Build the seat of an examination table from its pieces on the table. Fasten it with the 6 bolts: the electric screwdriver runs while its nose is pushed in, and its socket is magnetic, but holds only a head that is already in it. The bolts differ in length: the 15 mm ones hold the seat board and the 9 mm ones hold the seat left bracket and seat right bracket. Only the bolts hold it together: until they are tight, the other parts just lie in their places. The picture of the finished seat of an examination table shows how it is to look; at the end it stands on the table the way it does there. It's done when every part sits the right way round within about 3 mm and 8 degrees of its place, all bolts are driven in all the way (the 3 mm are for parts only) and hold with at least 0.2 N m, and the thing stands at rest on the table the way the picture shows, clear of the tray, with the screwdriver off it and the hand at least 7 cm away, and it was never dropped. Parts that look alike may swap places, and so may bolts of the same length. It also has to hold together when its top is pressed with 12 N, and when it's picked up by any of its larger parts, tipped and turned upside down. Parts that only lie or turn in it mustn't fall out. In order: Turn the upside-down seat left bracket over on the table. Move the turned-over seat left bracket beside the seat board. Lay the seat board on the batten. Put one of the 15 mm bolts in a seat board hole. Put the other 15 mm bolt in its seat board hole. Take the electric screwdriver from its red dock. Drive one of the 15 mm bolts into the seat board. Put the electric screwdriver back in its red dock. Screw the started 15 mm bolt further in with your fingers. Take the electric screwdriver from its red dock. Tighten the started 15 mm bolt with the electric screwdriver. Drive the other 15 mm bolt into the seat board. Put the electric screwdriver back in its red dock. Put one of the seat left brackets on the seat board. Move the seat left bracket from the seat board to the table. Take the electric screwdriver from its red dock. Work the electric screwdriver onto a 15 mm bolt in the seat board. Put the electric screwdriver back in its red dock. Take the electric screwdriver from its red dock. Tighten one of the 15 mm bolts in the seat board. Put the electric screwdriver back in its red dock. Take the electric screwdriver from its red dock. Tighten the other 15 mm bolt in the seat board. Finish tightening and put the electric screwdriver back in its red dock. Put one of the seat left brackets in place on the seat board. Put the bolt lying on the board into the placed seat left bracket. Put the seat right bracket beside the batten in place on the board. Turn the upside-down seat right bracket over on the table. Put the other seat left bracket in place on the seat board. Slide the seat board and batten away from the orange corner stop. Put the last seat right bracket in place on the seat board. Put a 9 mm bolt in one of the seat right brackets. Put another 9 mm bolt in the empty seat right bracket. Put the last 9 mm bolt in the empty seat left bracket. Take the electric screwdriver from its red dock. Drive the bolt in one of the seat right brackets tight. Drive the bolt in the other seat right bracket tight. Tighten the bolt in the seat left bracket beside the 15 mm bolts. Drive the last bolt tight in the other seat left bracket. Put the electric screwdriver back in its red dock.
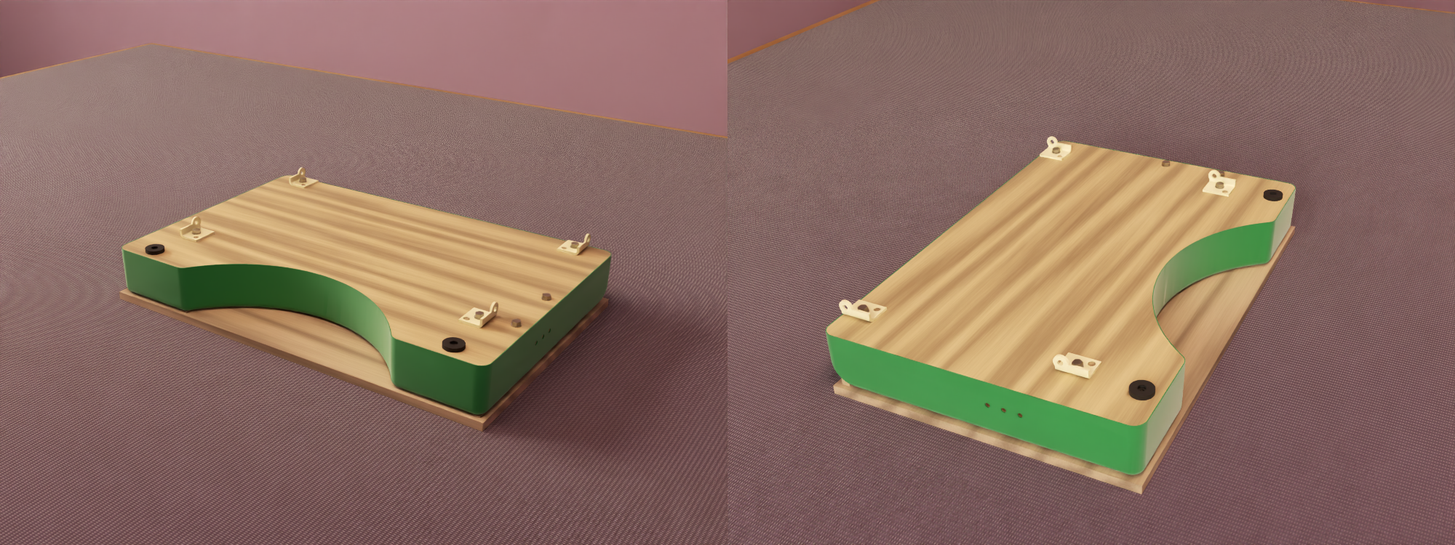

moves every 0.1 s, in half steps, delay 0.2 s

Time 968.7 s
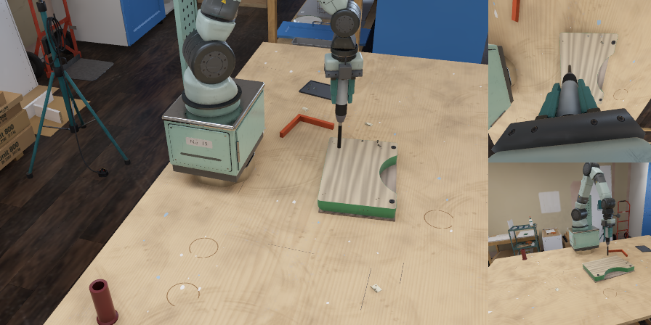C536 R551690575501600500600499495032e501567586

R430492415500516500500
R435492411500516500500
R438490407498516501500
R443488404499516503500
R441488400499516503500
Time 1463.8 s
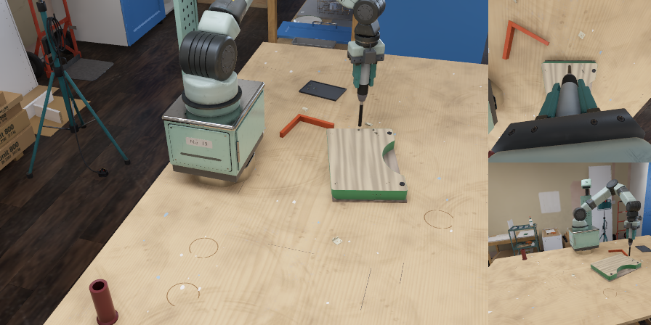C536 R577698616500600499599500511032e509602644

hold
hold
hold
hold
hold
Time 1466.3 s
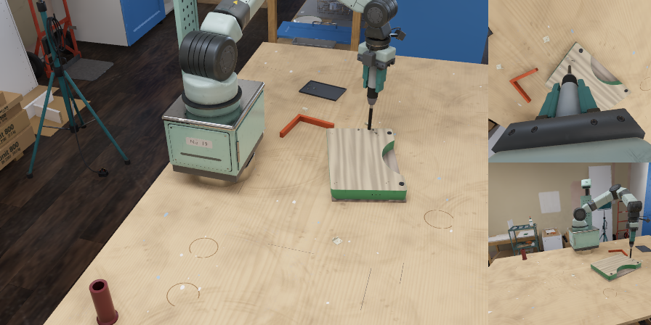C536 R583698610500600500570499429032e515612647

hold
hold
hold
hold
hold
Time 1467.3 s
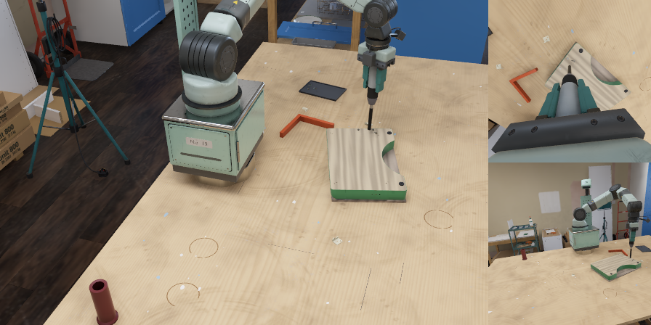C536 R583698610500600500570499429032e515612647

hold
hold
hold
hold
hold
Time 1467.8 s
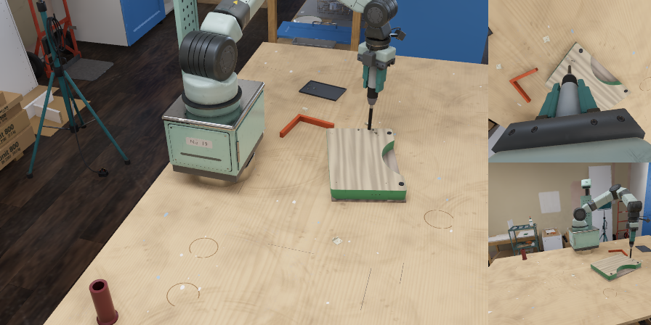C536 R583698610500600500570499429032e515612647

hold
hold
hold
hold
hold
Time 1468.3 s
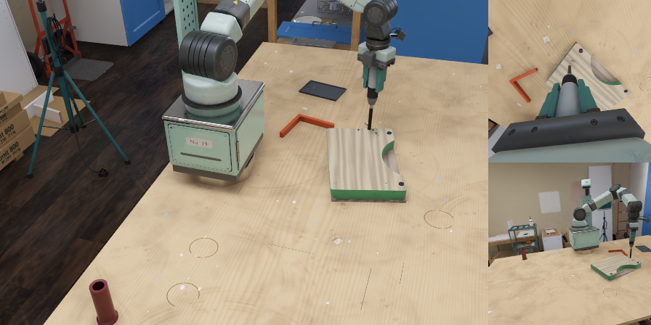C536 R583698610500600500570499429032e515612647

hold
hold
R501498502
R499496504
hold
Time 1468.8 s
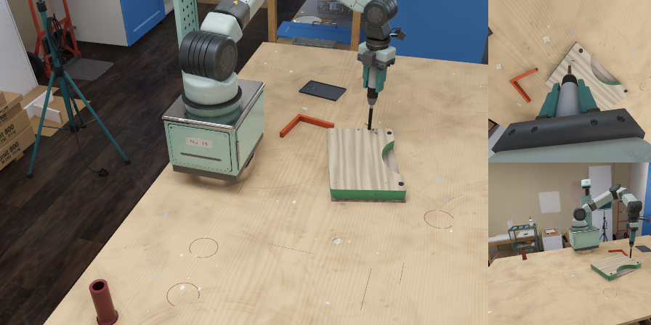C536 R583698610500600500570499429032e515612647

R501498502
hold
hold
hold
hold
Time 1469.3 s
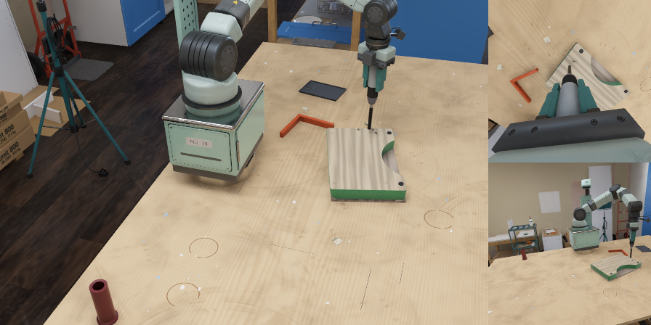C536 R583698611500600500570499429032e515612647

hold
hold
hold
hold
hold
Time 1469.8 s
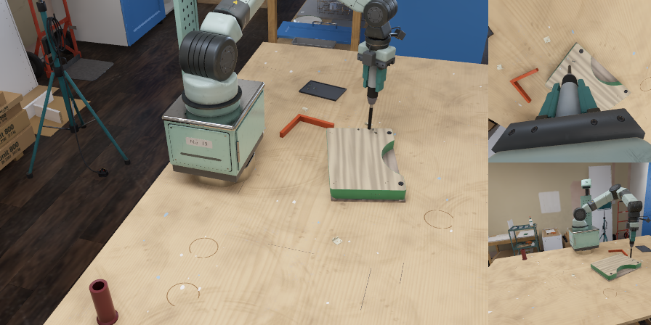C536 R583698611500600500570499429032e515612647

hold
hold
hold
hold
hold
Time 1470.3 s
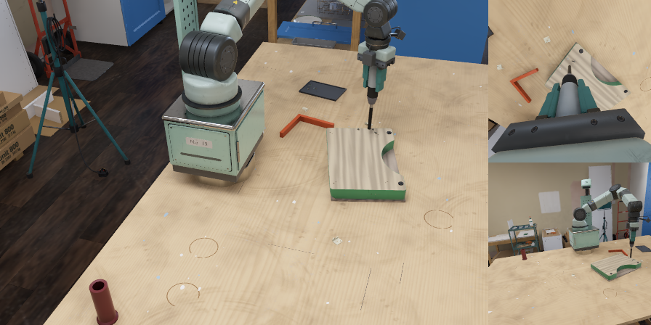C536 R583698611500600500570499429032e515612647

hold
hold
R501498502
R508498510
R512498515
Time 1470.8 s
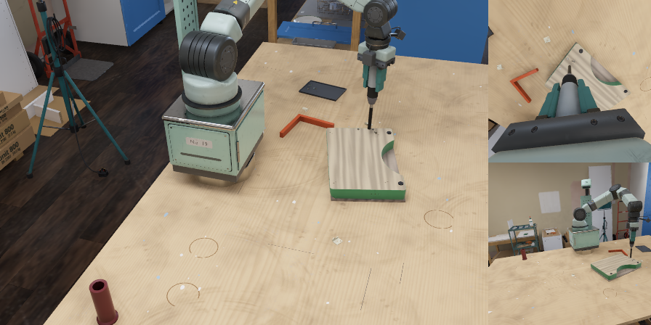C536 R583698611500600500570499429032e515612647

hold
hold
R500498500
hold
hold
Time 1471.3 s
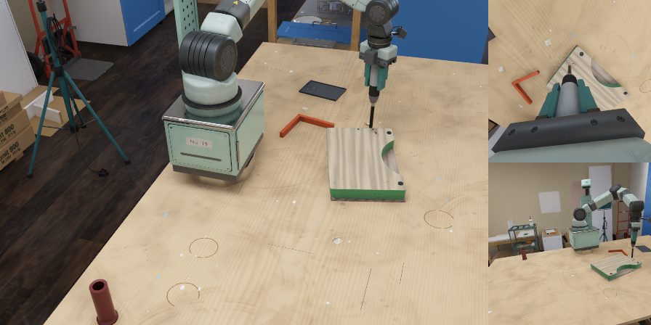C536 R585698613500600500570499429032e516613647

hold
hold
hold
hold
hold
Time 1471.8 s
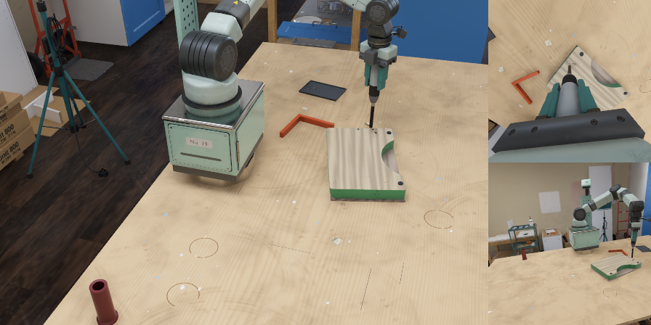C536 R585698613500600500570499429032e516613647

hold
hold
hold
hold
hold
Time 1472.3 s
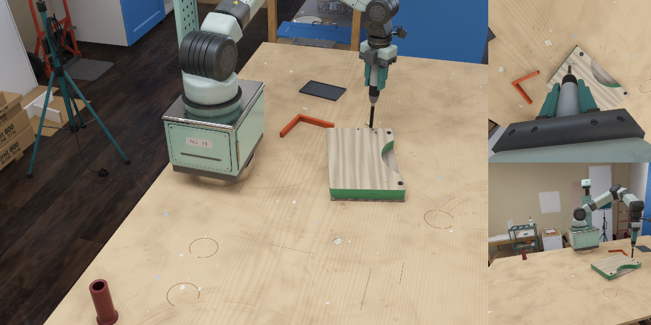C536 R585698613500600500570499429032e516613647

hold
hold
hold
R501498502
R499498504
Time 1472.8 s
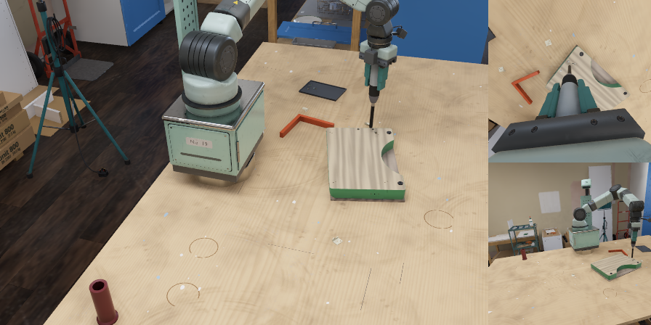C536 R585698613500600500570499429032e516613647

R499498504
hold
hold
hold
hold
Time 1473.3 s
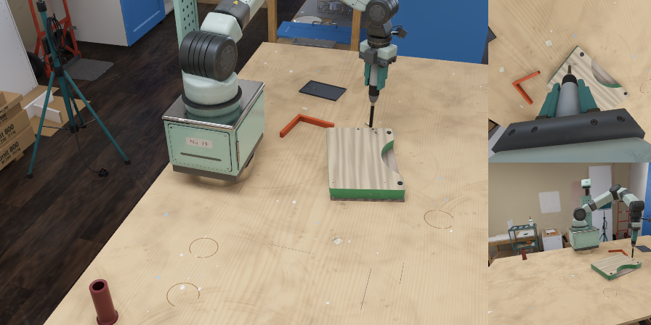C536 R585698613500600500570499429032e515613647

hold
hold
hold
hold
hold
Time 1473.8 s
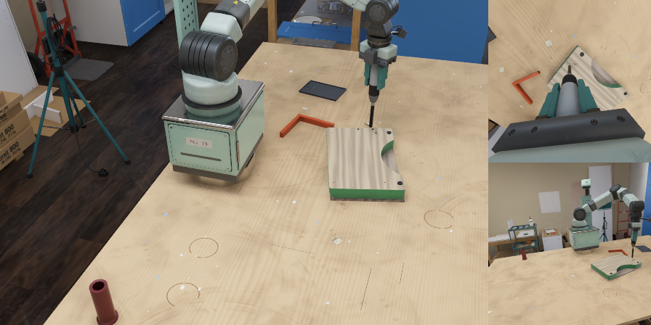C536 R585698613500600500570499429032e515613647

hold
hold
hold
hold
hold
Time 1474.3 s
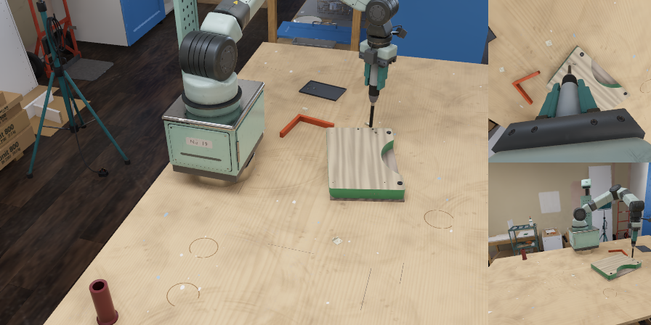C536 R585698613500600500570499429032e515613647

hold
hold
hold
hold
R499498503
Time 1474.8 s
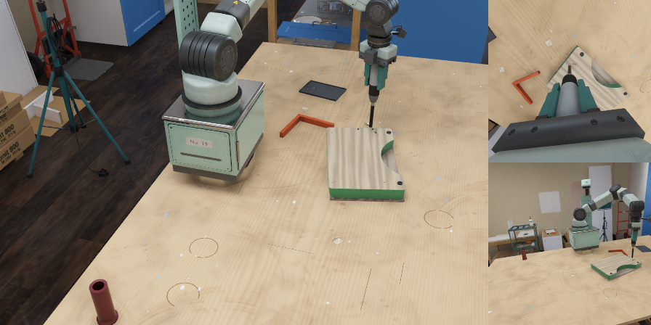C536 R585698613500600500570499429032e515613647

hold
hold
R501498502
hold
hold
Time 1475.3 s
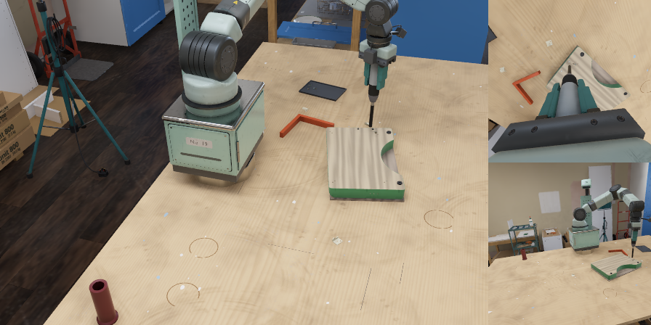C536 R585698614500600500570499429032e515613647

hold
hold
hold
hold
hold
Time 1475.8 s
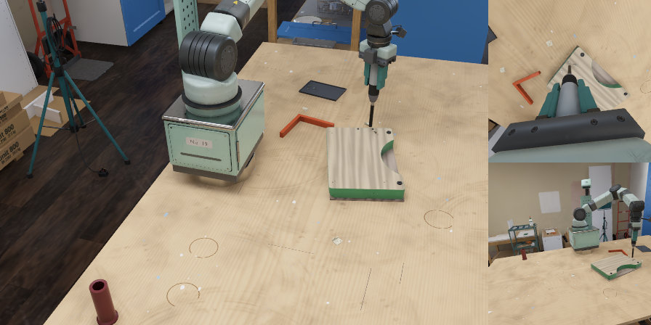C536 R585698614500600500570499429032e515613647

hold
hold
hold
hold
hold
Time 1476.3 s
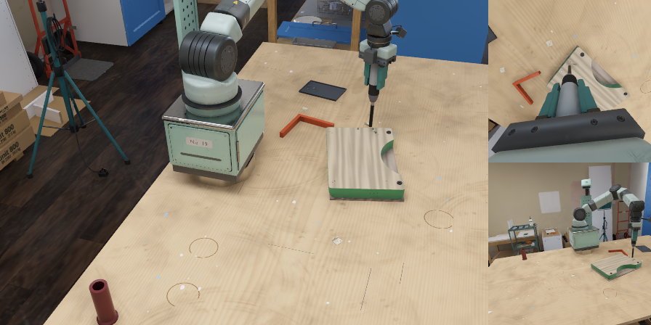C536 R585698614500600500570499429032e515613647

hold
hold
hold
hold
hold
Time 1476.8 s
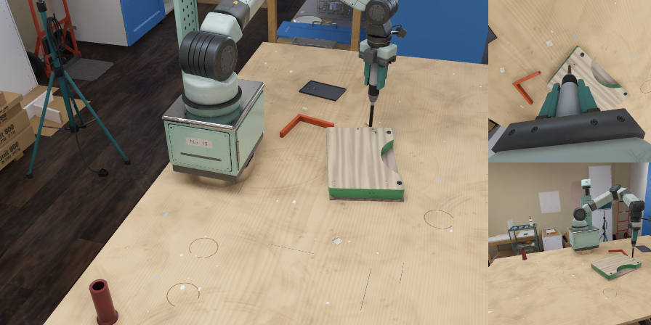C536 R585698614500600500570499429032e515613647

R503500501
R506504504
R507504508
R507504508
R507504508
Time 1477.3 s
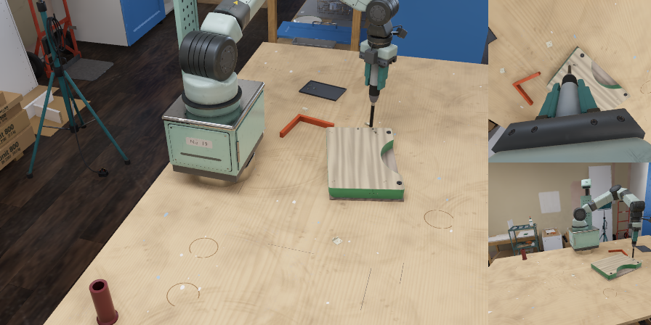C536 R586699615500600499570499429032e516613647

R507504508
R506502506
R503502503
R500504500
R500504500
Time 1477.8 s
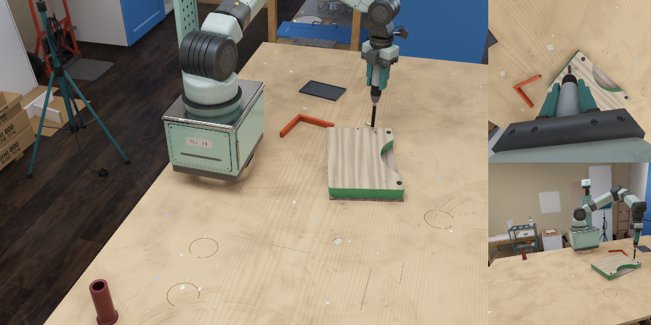C536 R587700617500600500570499429032e516615648

R500502500
R500502500
hold
R500502500e501508504
R500504500
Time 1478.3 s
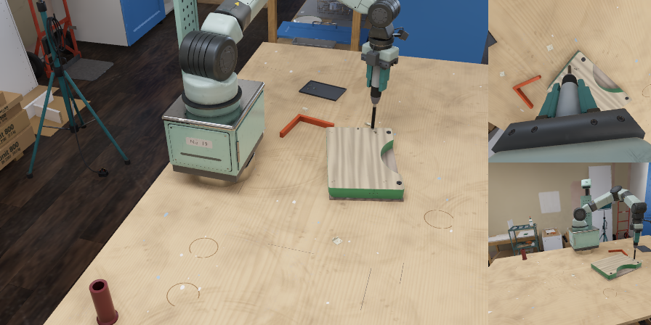C536 R587701617500600500570499429032e517615648

R500498500
hold
hold
hold
hold
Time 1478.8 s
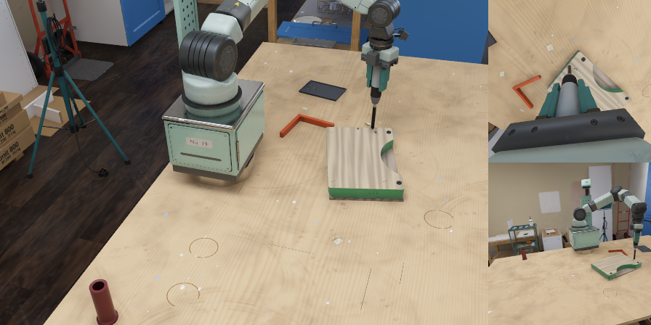C536 R587701617500600500570499429032e517616648

hold
hold
hold
hold
hold
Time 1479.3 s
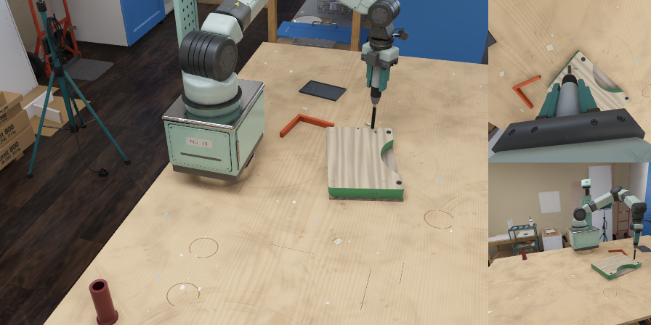C536 R587701617500600500570499429032e517616648

hold
R500502500
R502504499
hold
R500504500
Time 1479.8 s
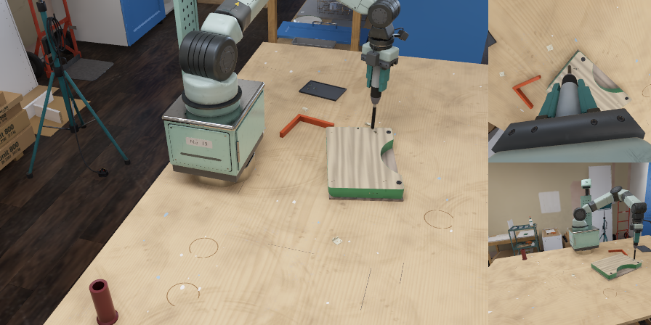C536 R587701617500600500570500429032e517616648

hold
hold
hold
hold
hold
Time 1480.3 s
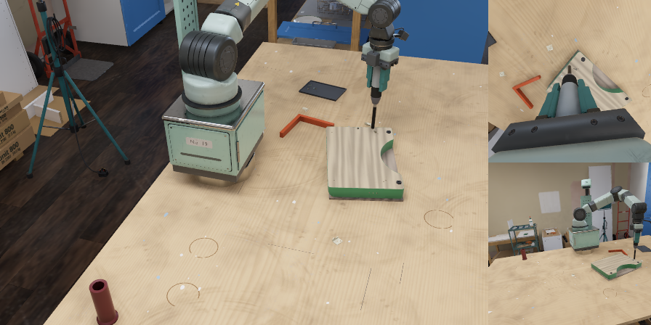C536 R587701616500600499570499429032e517616648

hold
hold
hold
hold
hold
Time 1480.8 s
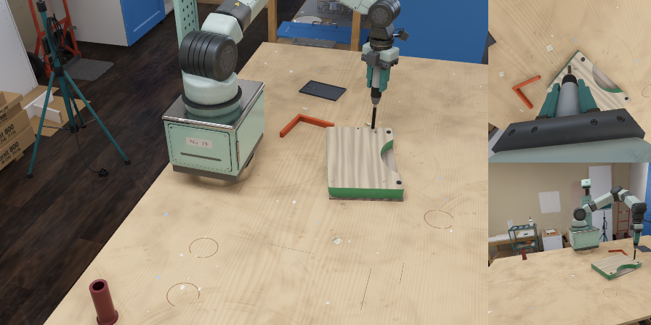C536 R587701617500600499570499429032e517616648

hold
hold
hold
hold
hold
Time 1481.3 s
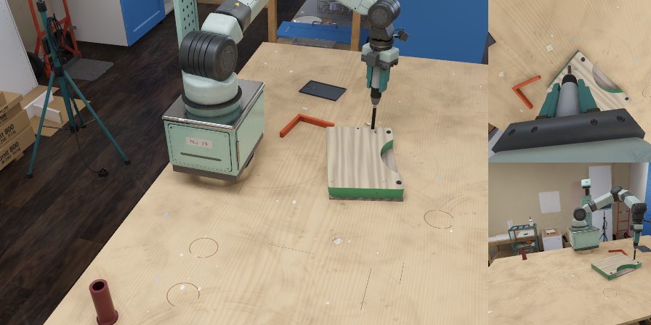C536 R587702616500600499570499429032e517616648

hold
hold
hold
hold
hold
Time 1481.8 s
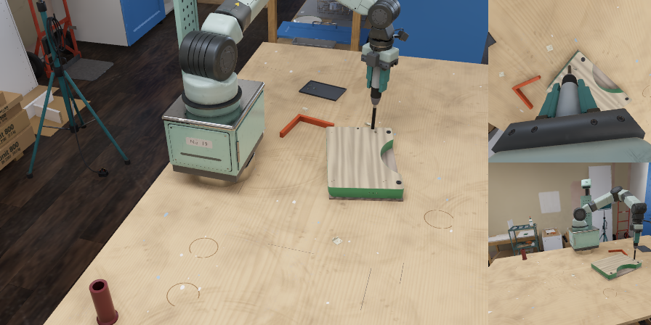C536 R587702617500600500570499429032e517616648

hold
hold
hold
hold
hold
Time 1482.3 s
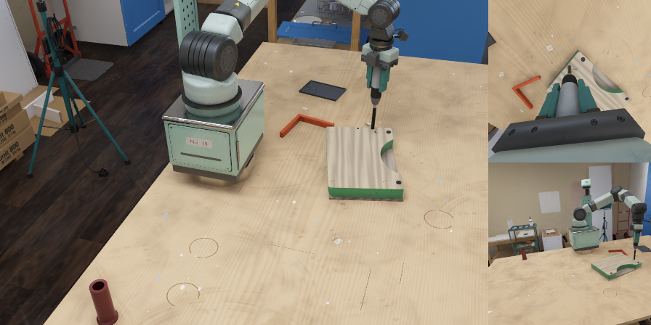C536 R587702617500600500570499429032e517616648

hold
hold
hold
hold
hold
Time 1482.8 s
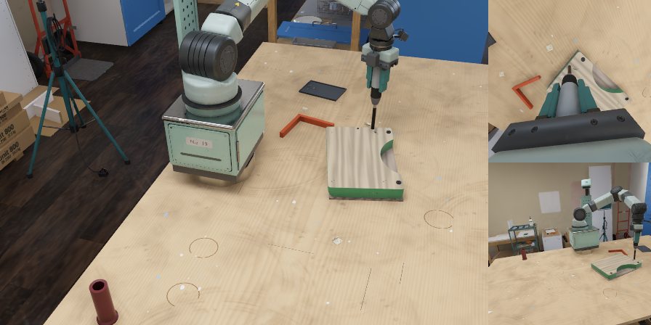C536 R587702617500600500570499429032e517616648

hold
hold
hold
hold
hold
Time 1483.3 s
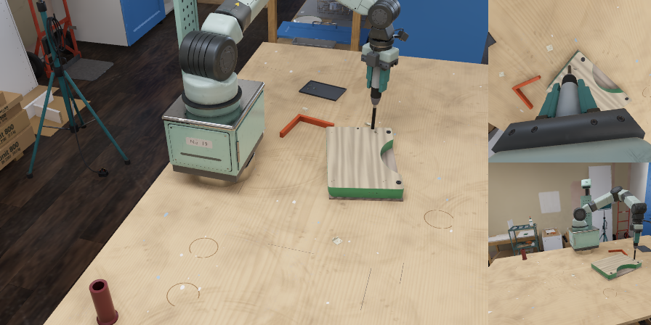C536 R587702617500600500570499429032e517616648

hold
hold
hold
hold
hold
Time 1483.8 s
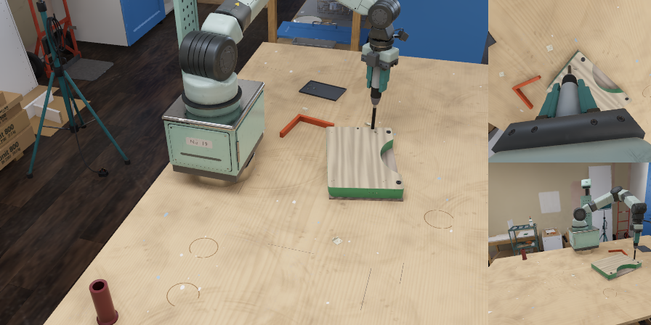C536 R587702617500600500570500429032e517616648

hold
hold
hold
hold
hold
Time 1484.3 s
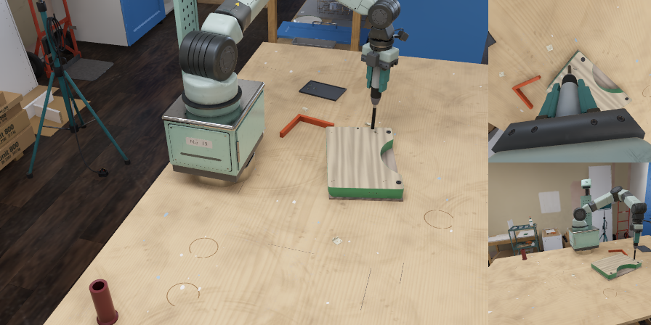C536 R587702617500600500570499429032e517616648

hold
hold
hold
hold
hold
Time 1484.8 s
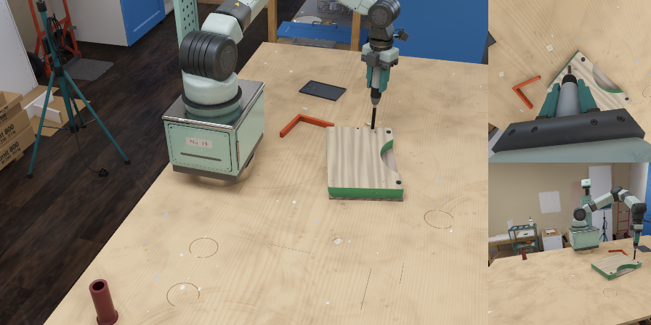C536 R587702617500600500570499429032e517616648

hold
hold
hold
hold
hold
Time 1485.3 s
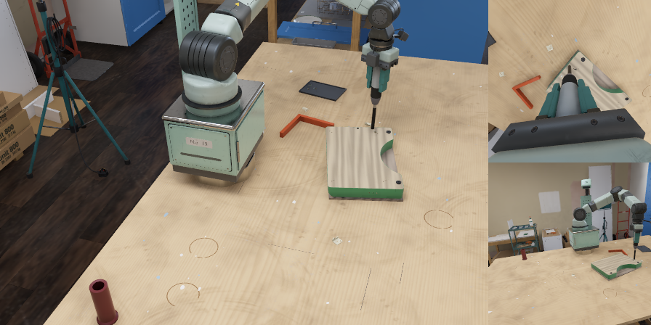C536 R587702617500600499570499429032e517616648

hold
hold
hold
hold
hold
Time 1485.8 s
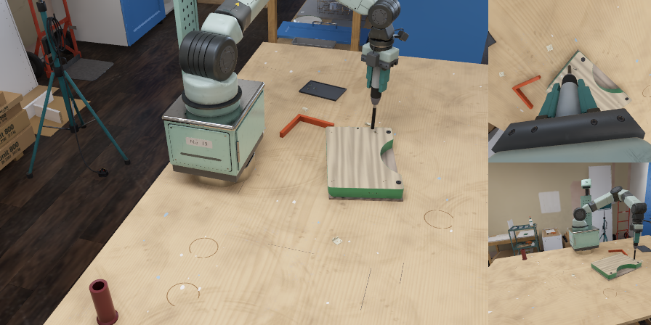C536 R587702617500600500570500429032e517616648

hold
hold
hold
hold
hold
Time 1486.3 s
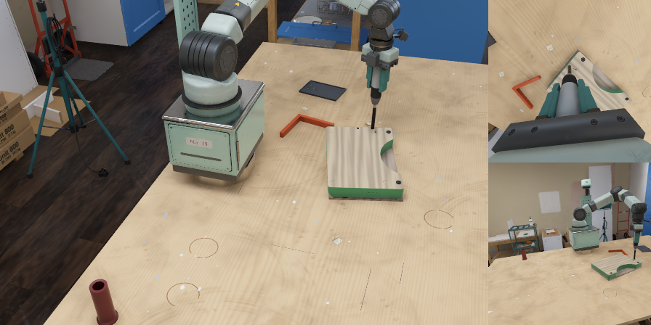C536 R587702617500600500570500429032e517616648

hold
hold
hold
hold
hold
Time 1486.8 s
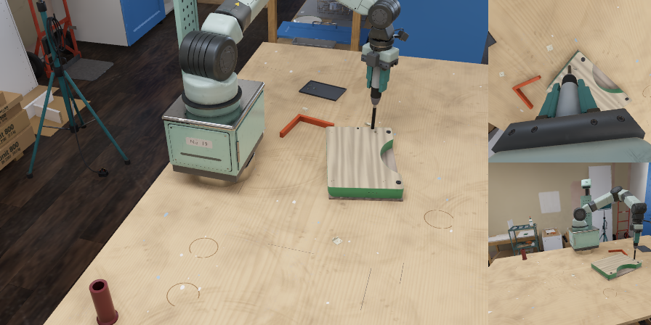C536 R587702617500600500570500429032e517616648

hold
hold
hold
hold
hold
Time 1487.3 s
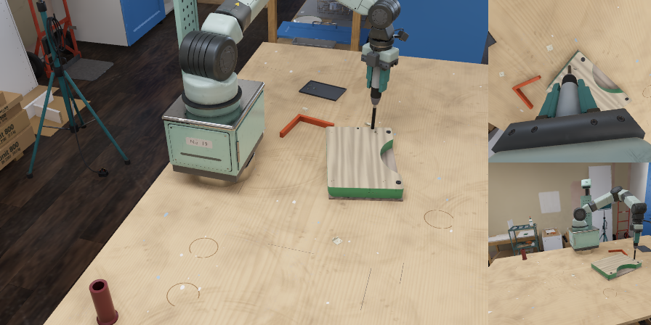C536 R587702617500600500570500429032e517616648

hold
hold
hold
hold
hold
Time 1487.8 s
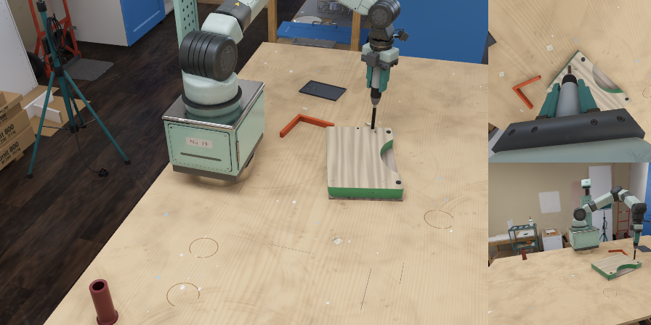C536 R587702617500600500570500429032e517616648

hold
hold
hold
hold
hold
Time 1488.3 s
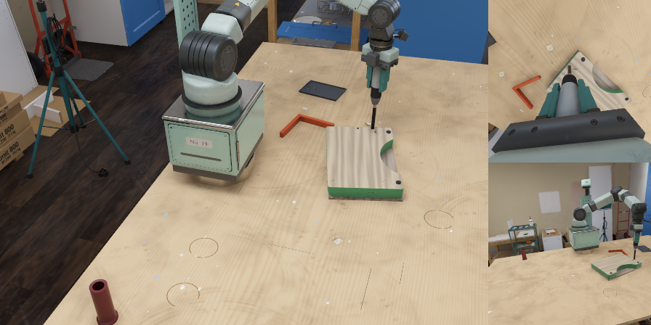C536 R587702617500600500570500429032e517616648

hold
hold
hold
hold
hold
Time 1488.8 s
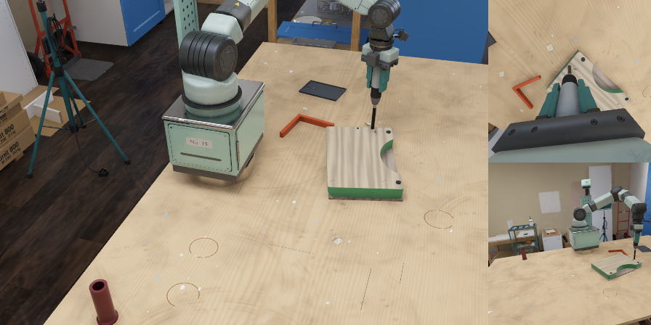C536 R587702617500600500570500429032e517616648

hold
hold
hold
hold
hold
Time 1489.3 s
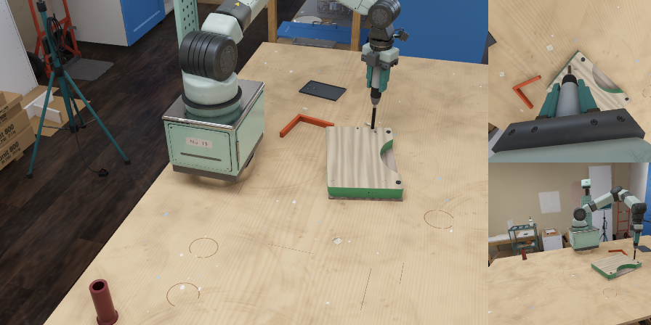C536 R587702617500600500570500429032e517616648

hold
hold
hold
hold
hold
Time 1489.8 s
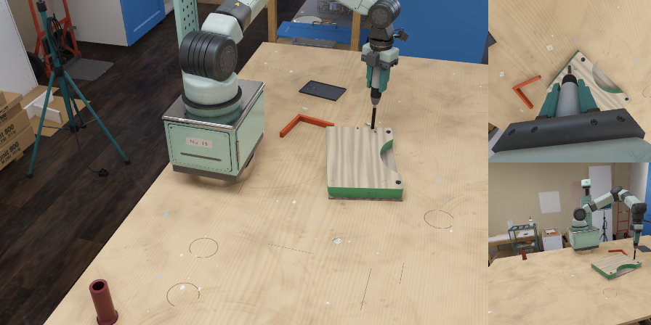C536 R587702617500600500570500429032e517616648

hold
hold
hold
hold
hold
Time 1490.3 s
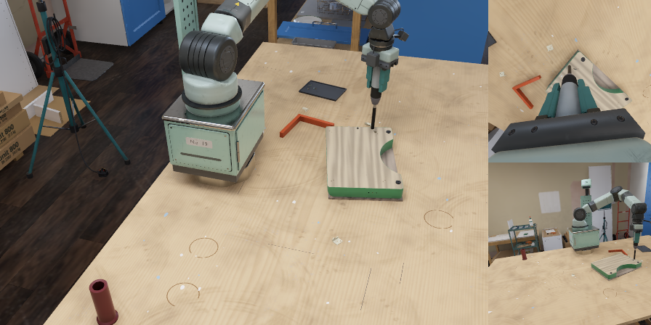C536 R587702617500600500570500429032e517616648

hold
hold
hold
hold
hold
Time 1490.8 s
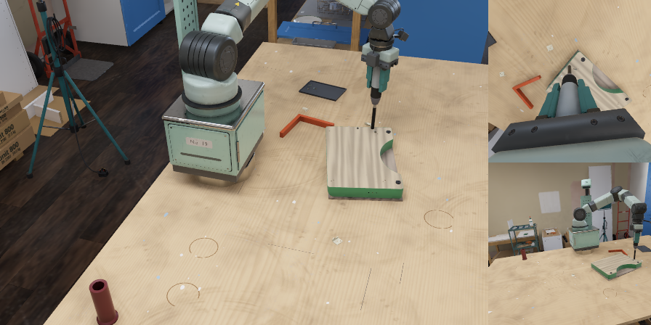C536 R587702617500600500570500429032e517616648

hold
hold
hold
hold
hold
